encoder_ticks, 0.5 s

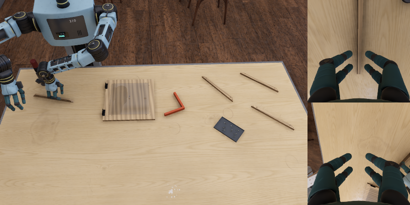R joints 93 55 -78 101 -99 91 44, 543 -256 1017, 31 -1 -95, -95 0 -31, 30, tips 19 -23 131, 19 23 131, -19 23 131, -19 -23 131. L joints 85 -12 -106 81 87 -75 74, 341 -143 811, 0 0 -100, -94 35 0, 28, tips 19 22 131, 19 -22 131, -19 -22 131, -19 22 131. Torso joints 654. Base. Camera 1338 253 1995, -57 11 -81, 18 98 1
3104,2679,1155,3198,920,3079,2554,30,19,-23,131,19,23,131,-19,23,131,-19,-23,131,3017,1911,847,2969,3043,1195,2886,28,19,22,131,19,-22,131,-19,-22,131,-19,22,131,654,0,0,2048

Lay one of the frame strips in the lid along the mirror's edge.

3104,2679,1155,3198,920,3079,2554,30,19,-24,131,19,23,131,-19,22,131,-19,-22,131,2974,1900,814,2940,3012,1226,2882,28,19,22,131,19,-22,131,-19,-22,131,-19,23,131,654,0,0,2048
